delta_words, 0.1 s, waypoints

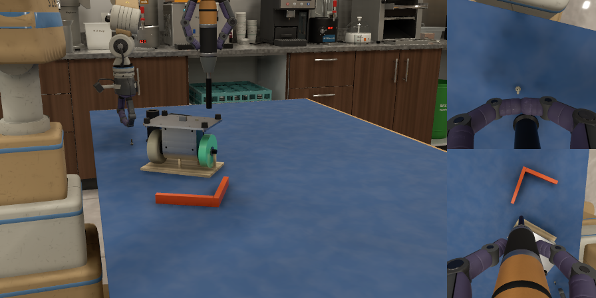R -32 64 1042, 0 100 1, -99 0 -16, 30, tips 0 -23 146, 0 23 146. L -283 325 1378, 0 100 1, -51 -1 86, 0, tips 0 6 127, 0 -5 128. Base. Camera 1139, 0 27 96, 100 0 0

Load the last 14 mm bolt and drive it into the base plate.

R up 1 away 1 tipaway 0 close 14t500525489i500465482 L left 1 down 15 near 8 tipnear 1 ccw 1t500489494i500517489 B500500500
